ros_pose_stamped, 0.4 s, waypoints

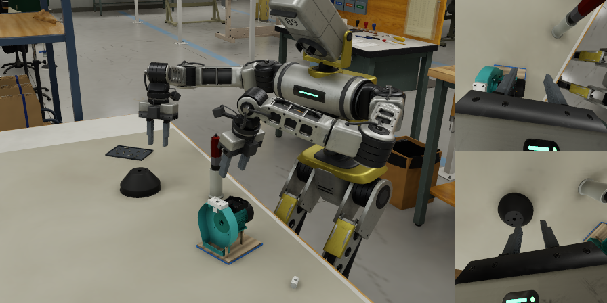R 450 -300 158, 13 8 -99, -50 87 0, 38. L 447 33 178, -2 -35 -94, -100 2 2, 56. Base. Camera 1278 920 724, -62 -68 -38, -74 67 1
right_pose: {position: {x: 0.4501, y: -0.3002, z: 0.1581}, orientation: {x: -0.258, y: 0.963, z: 0.022, w: 0.075}}
right_gripper: {position: 0.0376}
left_pose: {position: {x: 0.4469, y: 0.0326, z: 0.1784}, orientation: {x: 0.691, y: -0.701, z: 0.117, w: 0.132}}
left_gripper: {position: 0.0555}
base: {forward: 0.0000, left: 0.0000, turn_left: 0.000}

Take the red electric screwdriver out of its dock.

right_pose: {position: {x: 0.4408, y: -0.3844, z: 0.1304}, orientation: {x: -0.255, y: 0.965, z: 0.012, w: 0.052}}
right_gripper: {position: 0.0256}
left_pose: {position: {x: 0.4049, y: -0.0353, z: 0.1855}, orientation: {x: 0.659, y: -0.721, z: 0.141, w: 0.164}}
base: {forward: -0.0002, left: 0.0000, turn_left: 0.000}
